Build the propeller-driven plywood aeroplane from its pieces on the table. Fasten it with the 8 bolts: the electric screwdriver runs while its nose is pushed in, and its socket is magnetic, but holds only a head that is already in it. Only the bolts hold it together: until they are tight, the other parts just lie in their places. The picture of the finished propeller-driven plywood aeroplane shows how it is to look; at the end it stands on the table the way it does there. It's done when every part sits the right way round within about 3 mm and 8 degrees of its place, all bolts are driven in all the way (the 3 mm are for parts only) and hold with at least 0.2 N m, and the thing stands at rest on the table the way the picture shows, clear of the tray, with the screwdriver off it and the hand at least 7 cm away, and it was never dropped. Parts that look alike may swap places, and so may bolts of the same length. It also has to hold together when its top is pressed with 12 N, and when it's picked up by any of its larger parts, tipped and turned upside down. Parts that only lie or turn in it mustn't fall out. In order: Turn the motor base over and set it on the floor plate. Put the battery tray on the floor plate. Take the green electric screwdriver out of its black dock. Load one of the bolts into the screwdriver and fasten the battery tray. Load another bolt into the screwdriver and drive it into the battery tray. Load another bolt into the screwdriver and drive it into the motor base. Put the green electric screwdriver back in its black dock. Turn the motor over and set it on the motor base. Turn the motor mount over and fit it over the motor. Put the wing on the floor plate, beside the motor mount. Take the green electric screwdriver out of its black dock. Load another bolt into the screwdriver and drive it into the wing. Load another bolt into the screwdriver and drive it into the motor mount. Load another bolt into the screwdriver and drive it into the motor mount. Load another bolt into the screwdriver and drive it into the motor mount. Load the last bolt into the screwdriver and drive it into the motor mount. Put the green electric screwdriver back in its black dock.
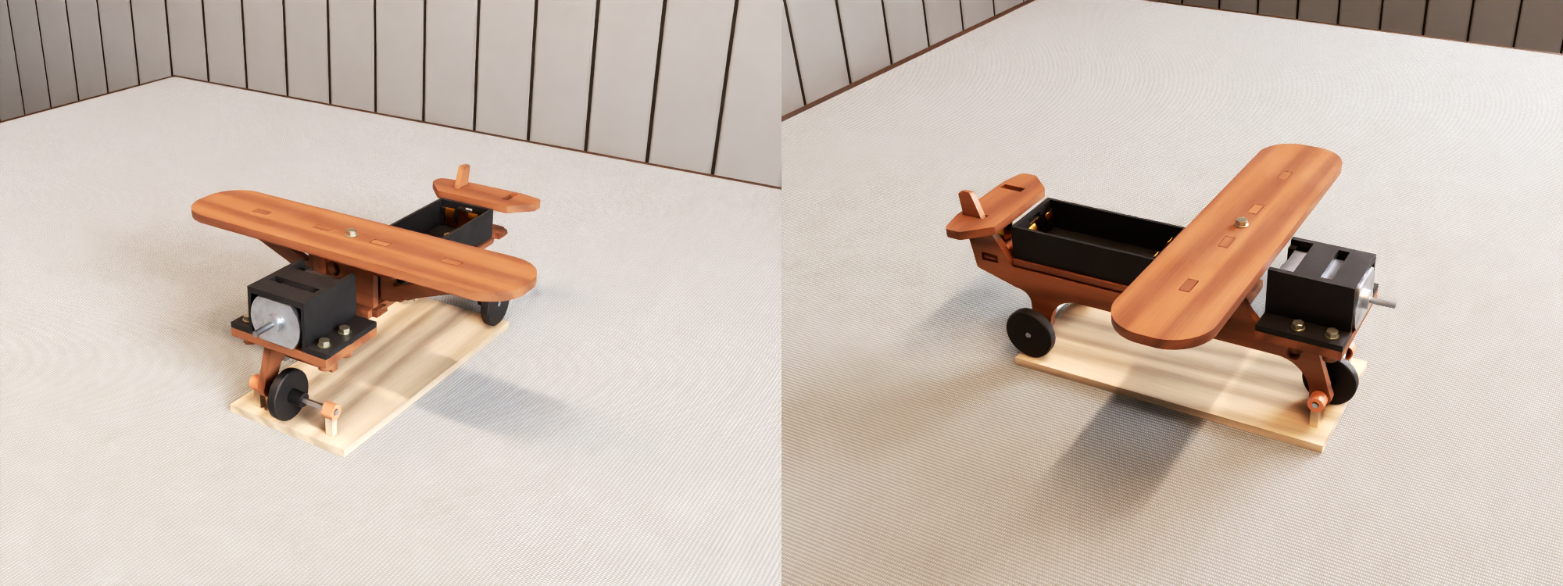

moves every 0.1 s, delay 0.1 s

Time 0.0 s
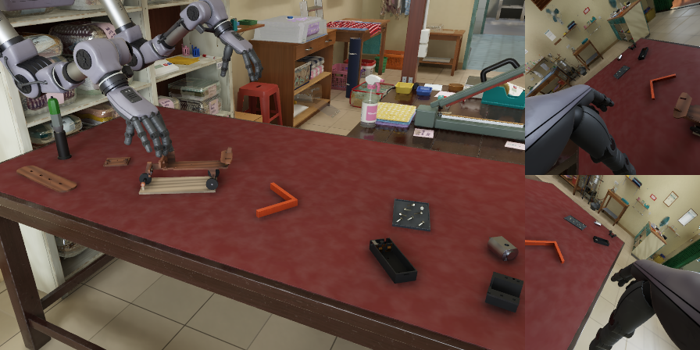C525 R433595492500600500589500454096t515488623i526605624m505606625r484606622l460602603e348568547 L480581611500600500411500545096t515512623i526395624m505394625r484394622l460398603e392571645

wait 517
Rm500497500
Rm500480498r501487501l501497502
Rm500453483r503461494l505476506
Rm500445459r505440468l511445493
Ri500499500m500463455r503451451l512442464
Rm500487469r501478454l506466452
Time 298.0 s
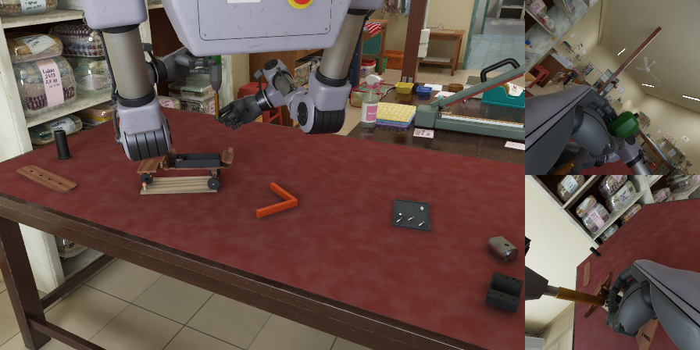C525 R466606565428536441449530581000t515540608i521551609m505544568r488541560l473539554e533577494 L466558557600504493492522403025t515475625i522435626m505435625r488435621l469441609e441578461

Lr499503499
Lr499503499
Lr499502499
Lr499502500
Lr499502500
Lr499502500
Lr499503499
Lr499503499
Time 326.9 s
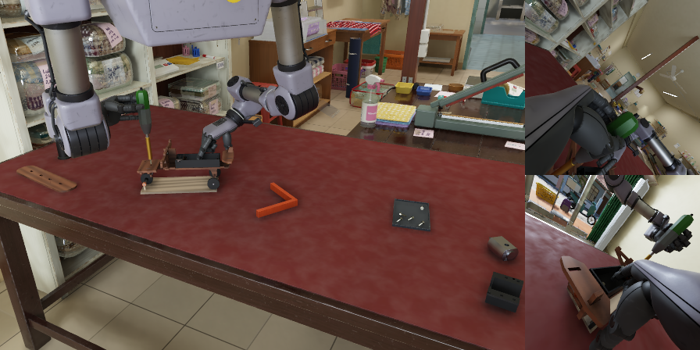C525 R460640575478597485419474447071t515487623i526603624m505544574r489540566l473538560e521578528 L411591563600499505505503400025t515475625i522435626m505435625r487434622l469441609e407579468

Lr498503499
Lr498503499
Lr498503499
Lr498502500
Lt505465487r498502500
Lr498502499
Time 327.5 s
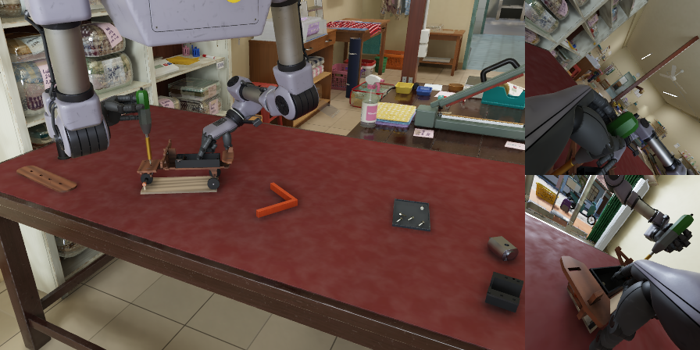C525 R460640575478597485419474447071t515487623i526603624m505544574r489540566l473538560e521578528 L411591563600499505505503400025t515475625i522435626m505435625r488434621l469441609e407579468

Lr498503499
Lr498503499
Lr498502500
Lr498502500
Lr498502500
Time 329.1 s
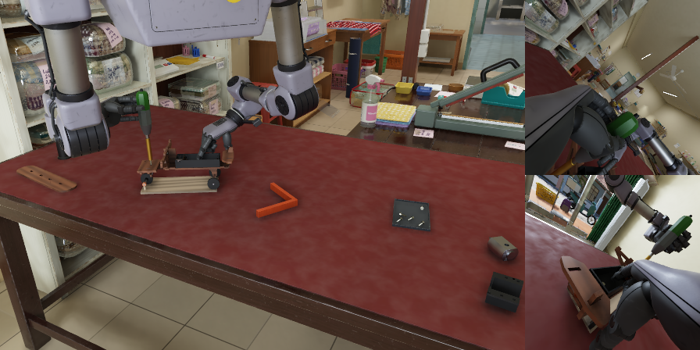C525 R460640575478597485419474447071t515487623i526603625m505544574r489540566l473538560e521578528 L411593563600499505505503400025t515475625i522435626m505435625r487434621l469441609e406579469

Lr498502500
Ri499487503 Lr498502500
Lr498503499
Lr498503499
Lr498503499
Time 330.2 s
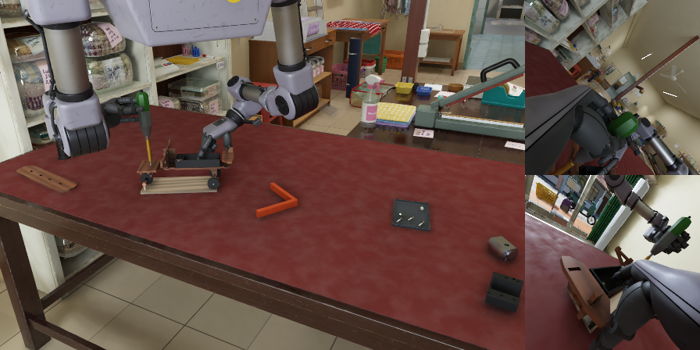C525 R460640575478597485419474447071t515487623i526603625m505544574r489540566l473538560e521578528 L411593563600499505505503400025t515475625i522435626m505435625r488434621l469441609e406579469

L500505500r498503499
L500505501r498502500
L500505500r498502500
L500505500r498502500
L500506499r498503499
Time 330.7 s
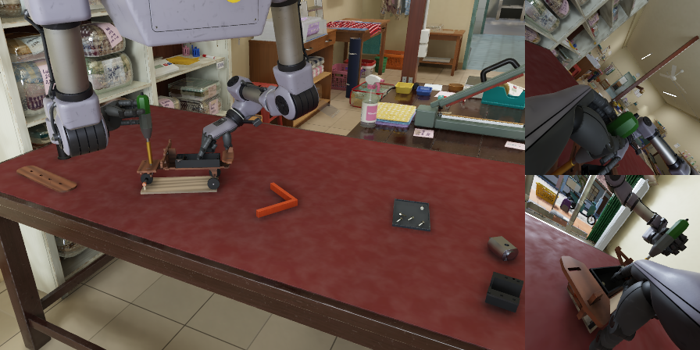C525 R460640575478597485419474447071t515487623i526603625m505544574r489540566l473538560e522578528 L411595563600499505505504400025t516475625i522435626m505435625r487434621l469441609e406579469

Lr498503499
Li499521492r498503499
Li499521492r498502500
L500504499i499521492r498502500
Li499521492r498503499
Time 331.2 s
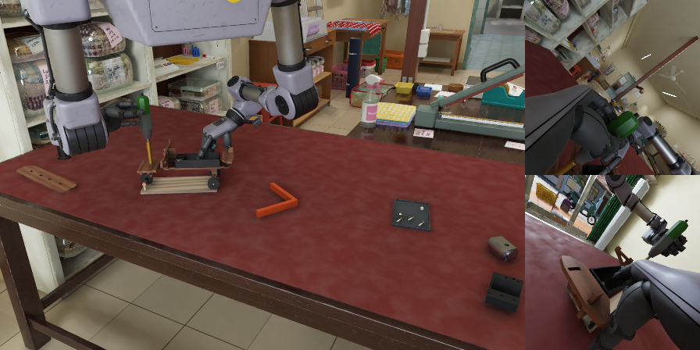C525 R460640575478597485419474447071t515487623i526603625m505544574r489540566l473538560e521578528 L411596563600498505505504400025t516475625i522435626m505435625r488434621l469441609e405578470

L500504499i499521492r498503499
Li499521492r498503499
L501504499t503465487i499521492r498502500
Li499521492r498502500
Li499521492r498503499
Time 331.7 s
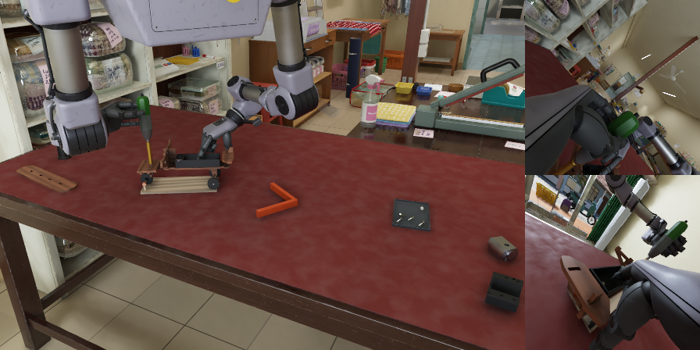C525 R460640575478597485419474447071t515487623i526603625m505544574r489540566l473538560e521578528 L411596564600498505505504400025t516475625i522435626m505435625r488434621l469441609e405578470

L500504498i499521492r498503499
Li499521492r498503499
Li499521492r498502500
L500504499i499521492r498502500
Li499521492r498503499
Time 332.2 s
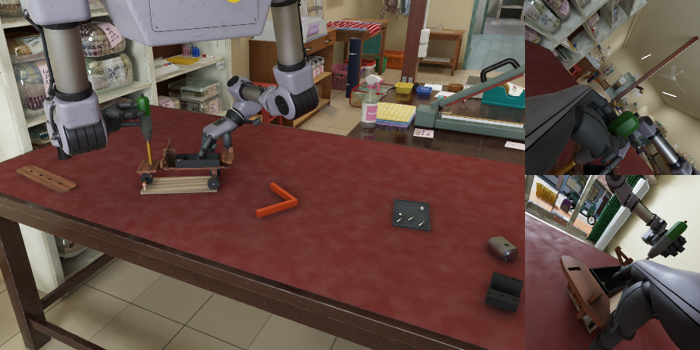C525 R460640575478597485419474447071t515487623i526603625m505544574r489540566l473538560e521578528 L411597564600498505505504400025t516475625i522435626m505435625r488434621l469441609e405578470

L500504499i499521492r498503499
L501504498i499521492r498503499
Li499521492r498502499
L501504498i499521492r498502499
L500505499i499521492r498502500
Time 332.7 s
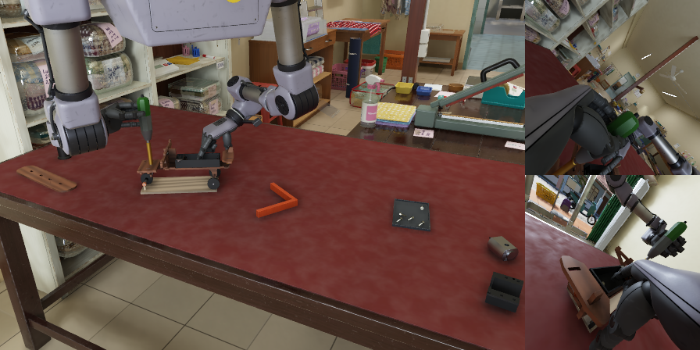C525 R460640575478597485419474447071t515487623i526603625m505544574r489540566l473538560e521578528 L411597564600498505505504400025t516475625i522435626m505435625r488434621l469441609e405578470

Lt502466487i499521492r498502500
Li499521492r498502500
Li499521492r498503499
Li499521492r498503499
Li499521492r498503499
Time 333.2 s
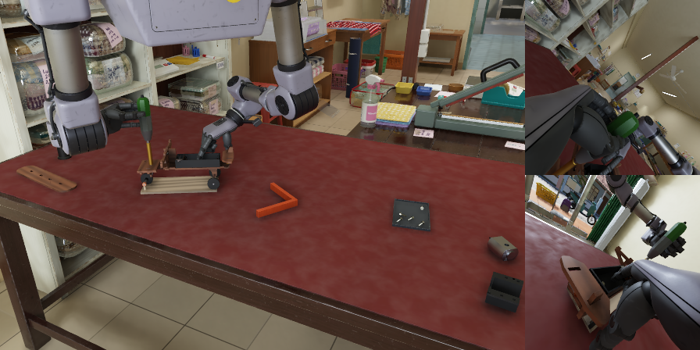C525 R460640575478597485419474447071t515487623i526603625m505544574r489540566l473538560e521578528 L411597564600498505505504400025t516475625i522435626m505435625r488434621l469441609e405578470

L501504498i499521492r498502500
Li499521492r498502500
L500505498i499521492r498503499
Li499521492r498503499
L500504499i499521492r498503499
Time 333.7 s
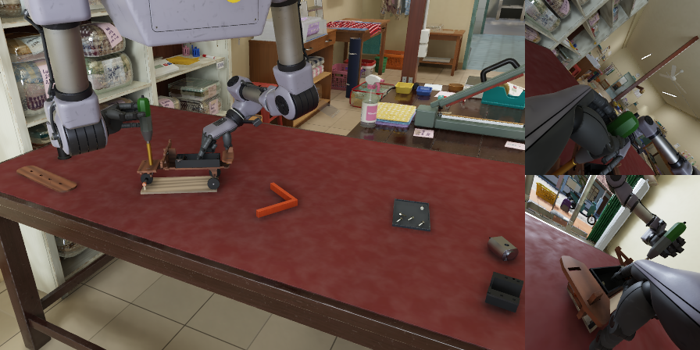C525 R460640575478597485419474447071t515487623i526603625m505544574r489540566l473538560e521578528 L411597564600498505505504400025t516475625i522435626m505435625r488434621l469441609e405578470

Li499521492r498502500
Li499521492r498502500
Li499521492r498503499
L500504498i499521492r498503499
Li499521492r498503499
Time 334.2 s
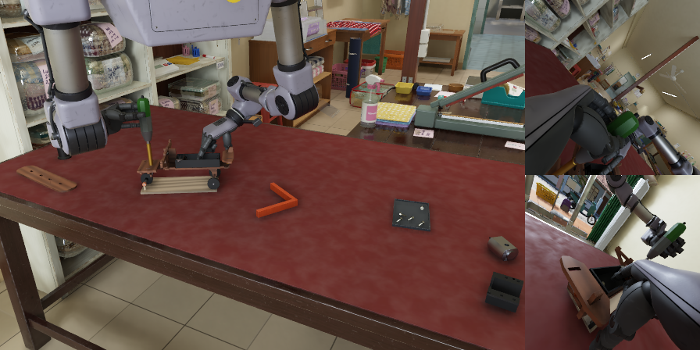C525 R460640575478597485419474447071t515487623i526603625m505544574r489540566l473538560e521578528 L411598564600498505505504400025t516476625i522436625m505435625r488435621l469441609e405578470

L501505498t502464486r498501500
Li499520493r498502500
L500504499r498502500
Lt502465487r498503499
Li499521492r499503499
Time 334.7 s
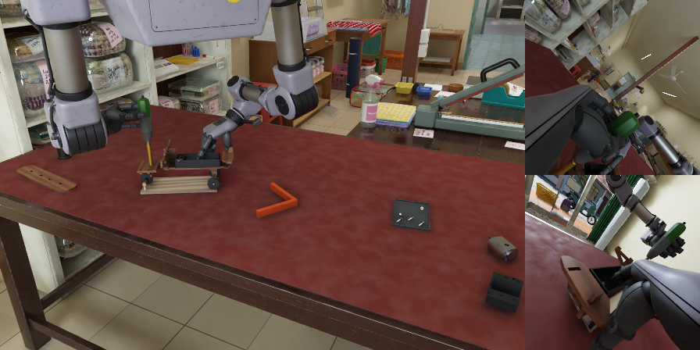C525 R460640575478597485419474447071t515487623i526603625m505544574r489540566l473538560e521578528 L411598564600498505505504400025t516475625i522435626m505435626r488434622l469441609e405578470

Li499521492r498503499
Li499521492r498503499
Li499521492r498503499
Li499521492r498503499
Li499521492r498503499
Li499521492r498503499
Li499521492r498502499
Li499521492r498502500
Lt501466487i499521492r498502500
Li499521492r498502500
Li499521492r499503499
L500502498i499521492r499503499
L500499499i499521492r499503499
L500498499i499521492r498503499
L501497500i499521492r498503499
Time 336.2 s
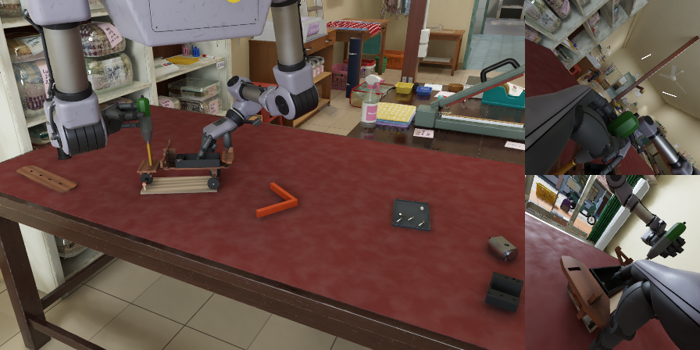C525 R460640575478597485419474447071t515487623i526603625m505544574r489540566l473538560e522578528 L411597564600499505505504400025t515475625i522435626m505435626r488434621l469441609e405578470

L501496500i499521492r498503499
L500494500i499521492r498503499
L500492500i499521492r498503499
L500491501t504465487r498503499
L500492500i499520493r498503499l501501500
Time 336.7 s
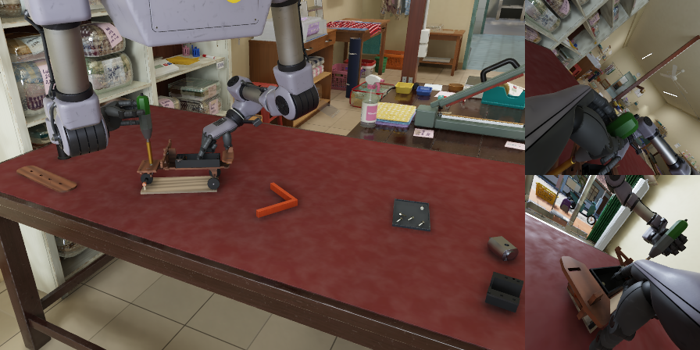C525 R460640575478597485419474447071t515487623i526603625m505544574r489540566l473538560e522578528 L411594563600499505505503400025t513475625i522435625m505434626r487433621l469440609e406579469

L500492500i499520493r498503499l501501500
L501493500i499520493r498503499l501501500
L501495500i499520493r498503499l501502500
L501497500t506465487i499520493r498503499l501502500
Li499520493r498503500l501502500
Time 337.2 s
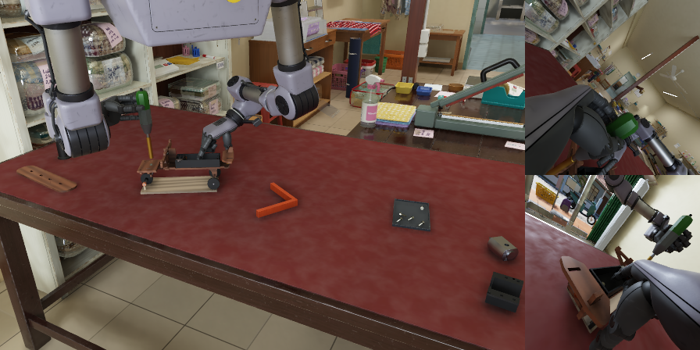C525 R460640575478597485419474447071t515487623i526603625m505544574r489540566l473538560e522578528 L411591563600499505505503400025t513475625i522435626m505434626r487432621l469440609e407579469

Lr498503500l501502499
Lr498503499l501503499
Lr498504499l501502500
Lr498503499l501501500
Lr498503500l501501500
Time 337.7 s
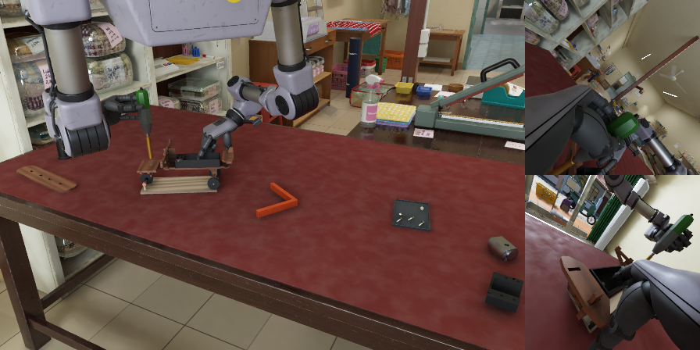C525 R460640575478597485419474447071t515487623i526603625m505544574r489540566l473538560e522578528 L411591563600499505505503400025t514475625i522435626m505434626r487433621l469441609e407579469

Lr498503499
Lt506465487r498503499l501502499
Lr498503499
Lr498503500
Li499521492r498502500l501500500
Li499521492r498503499
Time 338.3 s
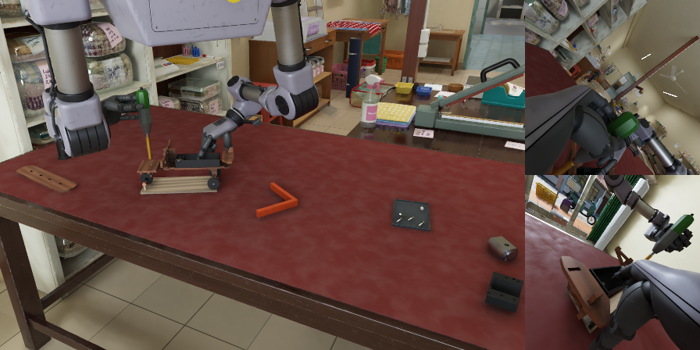C525 R460640575478597485419474447071t515487623i526603625m505544574r489540566l473538560e522578528 L411591563600499505505503400025t515475625i522435626m505435626r488434622l470442609e407579469

Li499521492r498503499
Li499521492r498503499
Lr498502500
Lr498502500
Lr498503499
Lr498503499
Lr498503499
Lr498503499
Lr498503499
Lr498502500
Lr498502500
Lr498503499
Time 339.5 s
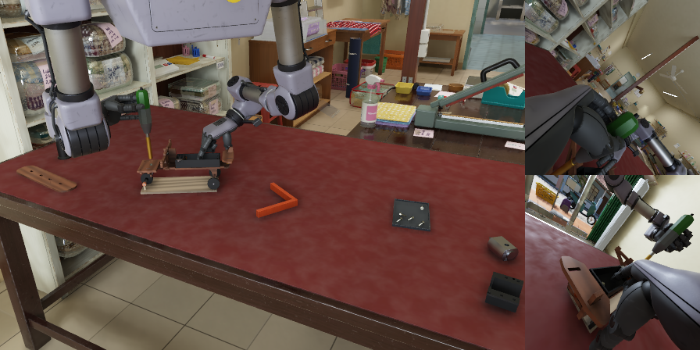C525 R460640575478597485419474447071t515487623i526603625m505544574r489540566l473538560e522578528 L411591563600499505505503400025t515475625i522435626m505435626r487434622l470442609e407579469

Lr498503499
Lr498503499
Lr498503500
Lr498503500l499500500
Lr498503499
Lr498504499l499501500
Lr498503499l499501500
Lr498503499l499501500
Lr498503499l499501500
Lr498503499l499501500
Lr498503499l499501500
Lr498503499l499501500
L500499500r498503499l499501500
Lt506465487r498502500l499501500
Lr498502500l499501500
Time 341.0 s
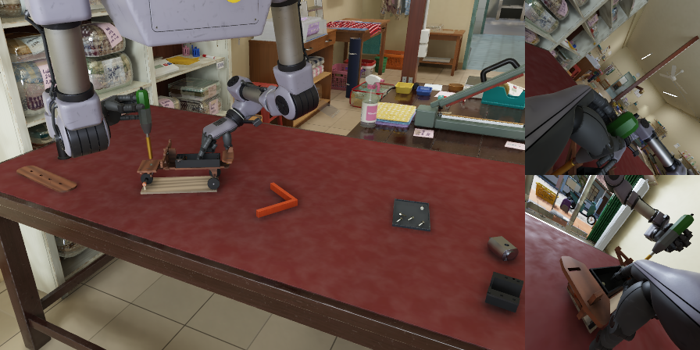C525 R460640575478597485419474447071t515487623i526603625m505544574r489540566l473538560e522578528 L411591563600499505505503400025t515475625i522435626m505435626r488434621l470442609e407579469

Lr498503499l499501500
Lt505465487r498503499l499501500
Lr498503499l499500500
Lr498502500l499500500
Lr498502500l499500500
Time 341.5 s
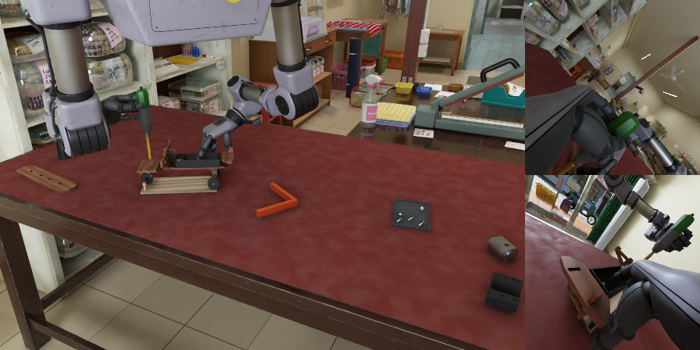C525 R460640575478597485419474447071t515487623i526603625m505544574r489540566l473538560e522578528 L411591563600499505505503400025t516475625i522435626m505435625r488434621l470442609e407579469

Lr498503499l499500500
Lr498503499l499501500
Lr498503499l499501500
Lr498502500l499501500
Lr498502500l498500500
Lr498503499l498500500
Lr498503499l498500500
Lr498503499l498501500
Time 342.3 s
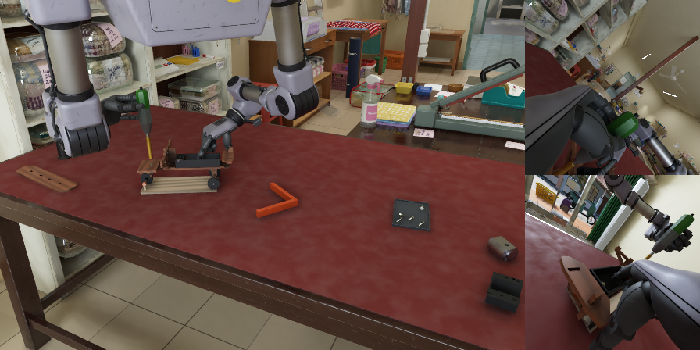C525 R460640575478597485419474447071t515487623i526603625m505544574r489540566l473538560e522578528 L411591563600499505505503400025t516475625i522435626m505435626r488434621l470442609e407579469

Lr498503499l498501500
Lr498503499l498501500
Lr498502500l498501500
Lr498502500l498500500
Lr498503499l498500500
Lr498503499l498501500
Lr498503499l498501500
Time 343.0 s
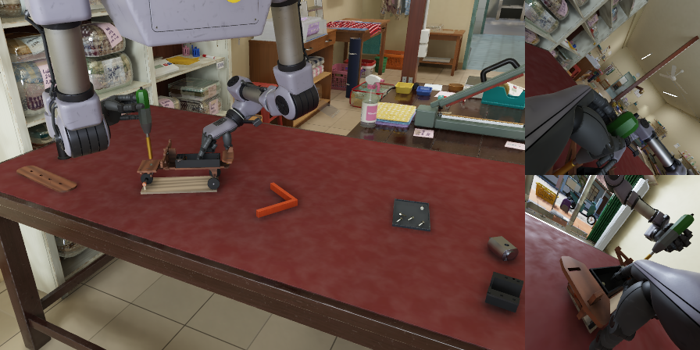C525 R460640575478597485419474447071t515487623i526603625m505544574r489540566l473538560e522578528 L411591563600499505505503400025t516475625i522435626m505435626r488434621l470442609e407579469

Lr498502499l498501500
Lr498502499l498501500
Lr498502500l498501500
Lr498502500l498501500
Lr498502500l498500500
Lr498503499l498500500
Lr498503499l498501500
Lr498503499l498501500
Lr498502500l498501500
Lr498502500l498501500
Lr498503499l498501500
Lr498503499l498501500
Lr498503499l498500500
Lr498502500l498500500
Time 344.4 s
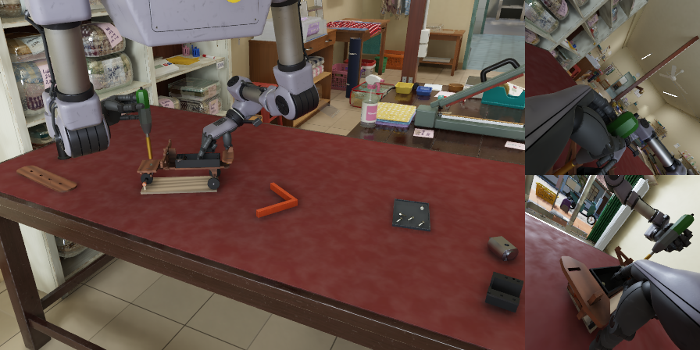C525 R460640575478597485419474447071t515487623i526603625m505544574r489540566l473538560e522578528 L411591563600499505505503400025t516475625i522435626m505435625r488434621l470442609e407579469

Lr498502500l498501500
Lr498503499l498501500
Lr498503499l498501500
Lr498503499l497501500
Lr498502499l497501500
Lt504465487r498502499l497501500
Lr498502500l497501500
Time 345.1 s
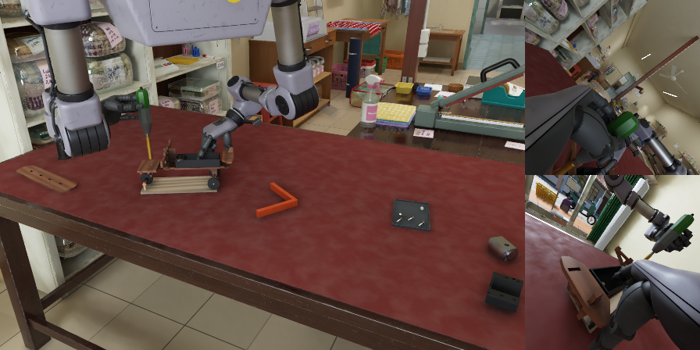C525 R460640575478597485419474447071t515487623i526603625m505544574r489540566l473538560e522578528 L411591563600499505505503400025t516475625i522435626m505435626r488434621l470442609e407579469

Lr498502500l497501500
Lt505465487i499520493r498502500l497501500
R502496500 L500494500i499520493r498503499l497501499
R501485500500500499500 L500484500r498503499l497501499
R501475501500500500500i499490502 L500475500r498503499l497502499
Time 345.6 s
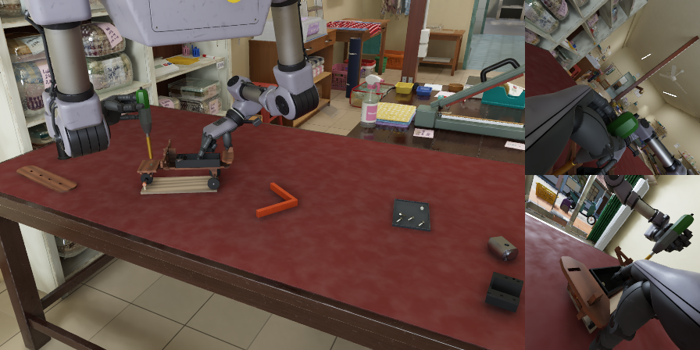C525 R460640575479597486419474447070t515487623i525600626m505544574r489540566l473538560e522578528 L411590563600499505505503400025t515475625i522435626m505435626r488434622l470442609e407579468

R500470502500501500500i500503500 L498469501500499500500r498503499l497500500
R500472505500506499500i501512498 L491472504500496500500r498503500l497499500
R501478508499512498500i501512497 L483480507500492500500r498502500l497499500
R503481514499519497500 L473487510500487500500r498503499l499499501
R504481519499526495500i500503499 L463491513500482500500r498504499l499499501
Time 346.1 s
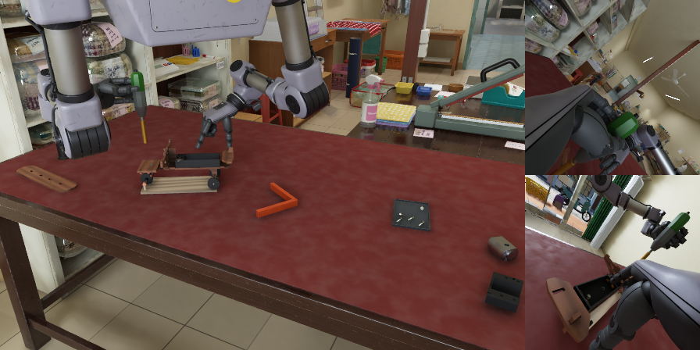C525 R460626577479597487413476457071t515487623i526602626m505544574r489540566l473538560e531576528 L406577566599499513513503401025t515475625i522435626m505435626r488434622l469441608e406579466

R504480521499530494500 L456494516501479499500r498503499
R503480522499531495500 L453495518501477499500r498503499l500501500
R503479524499532495500 L453495520500476500500r498503499
R503479524499532494500 L455493521500476500500r498503499
R503478524500532494500 L456492521500477500500r498503499l500501500
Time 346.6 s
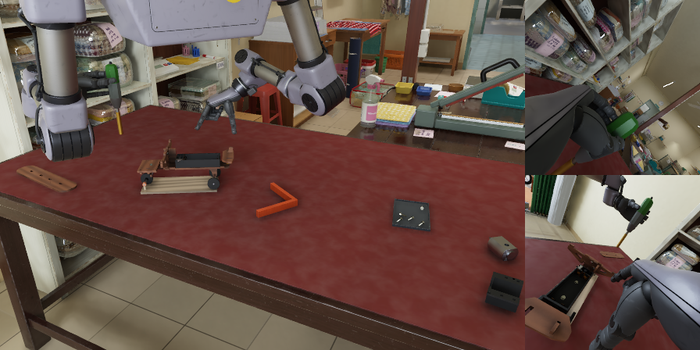C525 R462617587484598494401484502072t515487623i526604625m505544574r489540566l473538560e538574525 L386575574590499545545504411025t515475625i522435626m505435626r488434621l469440609e400579463

R503478524500532494500 L458493520500478500500r498502500l501502500
R504478525500532494500 L465494517500481500500r498502500l502502499
R504477525499533494500 L474495513500485500500r498502500l501502499
R504479523499531494500 L485497508500491500500r498503499l501501500
R504480522499530493500 Lr498503499l501500500
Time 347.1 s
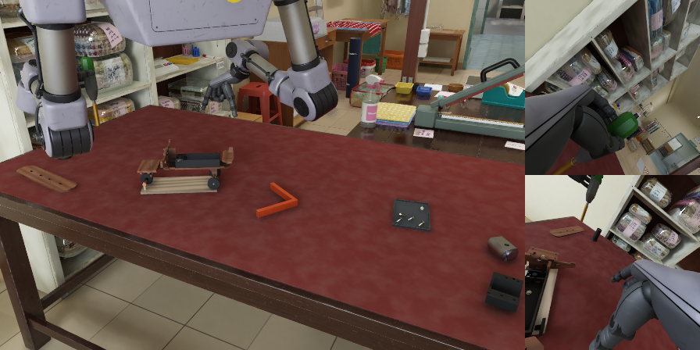C525 R465604601492600499420494560072t515487623i526604625m505544574r489540566l473538560e528578521 L365571584568499573573504432025t515475625i522435626m505435626r487434622l470442609e399578467

R503483519500525494500 Lr498503499l501500500
R502487514500519495500 L500499500500499500500r498503499l501501500
R502493508500511497500 L500500500r498503499l501500500
R500498504500505498500 Lr498503499l501501500
R500500501 Lr498502500l501500500
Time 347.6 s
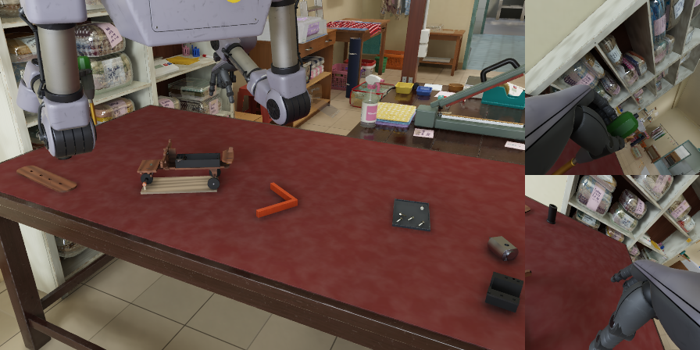C525 R466597608499600500445499583072t515487623i526604625m505544574r489540566l473538560e515580522 L365571585566499575575504434025t515475625i522435626m505435626r488434621l470442609e400578467

Lr498502500l501501500
Lr498503499l501500500
Lr498503499l501500500
Lr498503499
Lr498503499 B506502500
Lr498503499 B516506500
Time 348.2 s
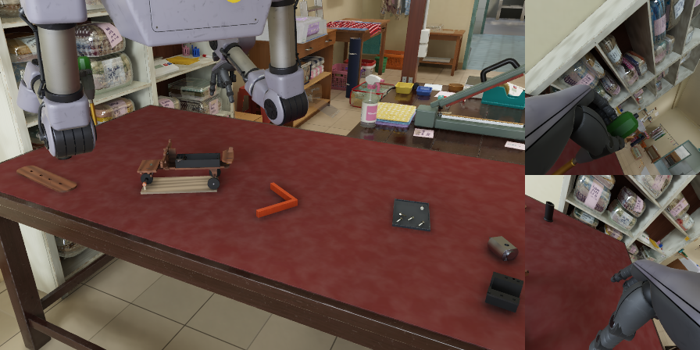C525 R466597608500600500445500584072t515487623i526604625m505544574r489540566l473538560e514580523 L365571585566499575575504434025t515475625i522435626m505435626r488434621l470442609e399578467

Lr498502500 B530511500
Lr498502500 B542516500
Lr498503499 B552520500
Lr498503499 B558522500
Lr498503499 B563523499
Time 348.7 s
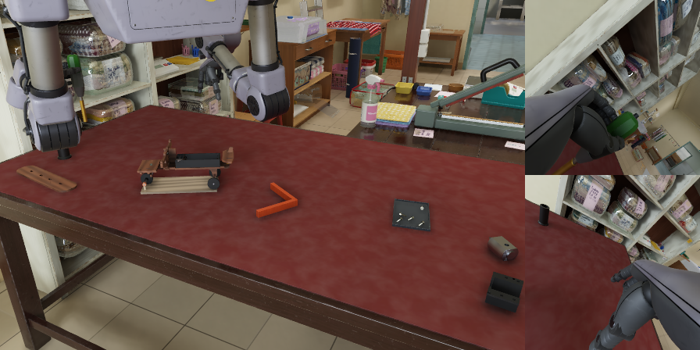C525 R450598620500600500445500584072t515487623i526604625m505544574r489540566l473538560e495580536 L348572597566499575575504434025t515475625i522435626m505435626r488434621l470442609e381578481

Lr498502500 B562523499
Lr498502500 B558522500
L501500499t506465487r498503499 B553520500
Lr498503499 B545517500
Lr498503499 B534513500
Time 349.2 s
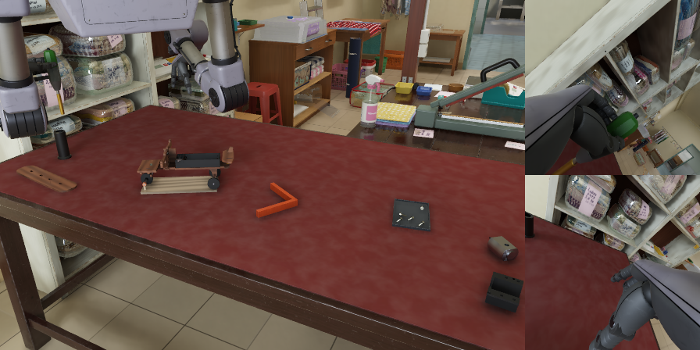C525 R424597639500600500445500584072t515487623i526604625m505544574r489540566l473538560e470580554 L322571616567499575575504433025t515475625i522435626m505435626r488434621l470442609e356578499

Lt505465487i499521492r498502499 B522508500
Li499521492r498502499
Li499521492r498502500
Lr498502500
Lr498502500
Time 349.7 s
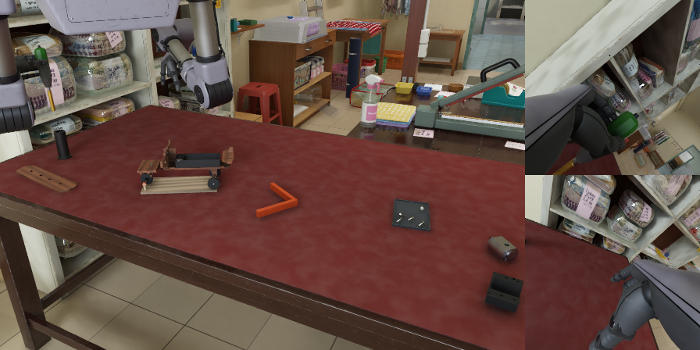C525 R418598644500600500445500584072t515487623i526604625m505544574r489540566l473538560e466580558 L316571621567499575574504433025t516475625i522435626m505435626r488434621l470442609e351578503

Lr498503499
Lr498503499
Lr498503499
Lr498502500
Lr498502500
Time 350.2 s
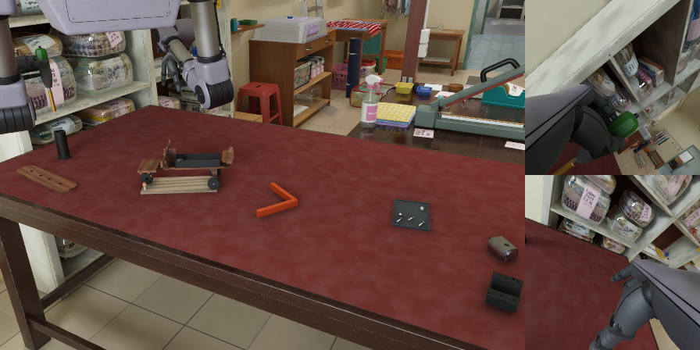C525 R418598644500600500445500584072t515487623i526604625m505544574r489540566l473538560e466580558 L316571621567499575575504433025t516475625i522435626m505435626r488434621l470442609e351578503

Lr498502500
Lr498503499
Lr498503499
Lr498503499
Lr498503499
Lr498502499
Lr498502500l499500500
L500500500r498502500l499500500
L500507501r498502500l499500500
L501517502r498503499
